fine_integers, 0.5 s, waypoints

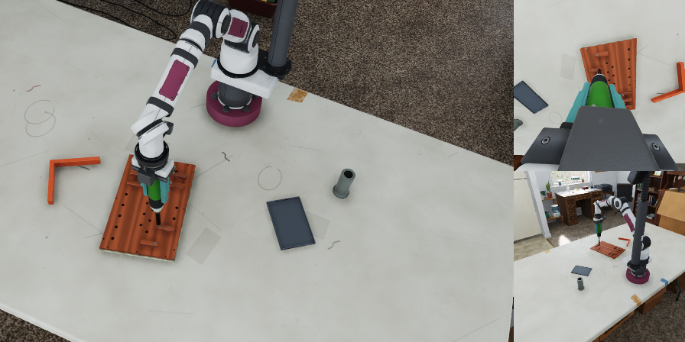R 490 -1 188, -1 0 -100, 0 -100 0, 34. Camera 1062 356 1255, -56 -13 -82, -37 92 11
49012,-59,18842,31413,27,-87,3402

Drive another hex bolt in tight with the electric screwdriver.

48681,-157,17808,31413,18,-103,46
